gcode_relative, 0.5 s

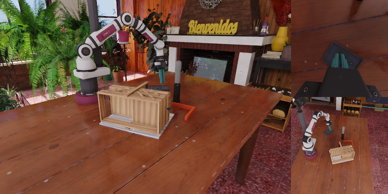R 187 456 56, 17 -2 -99, -27 -96 -3, 6. Camera 954 -446 395, -67 65 -36, 69 72 -1

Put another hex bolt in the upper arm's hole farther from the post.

G91 G1 X62.5 Y-64.6 Z61.7 A9.9 B7.8 C-9.0 S0.3
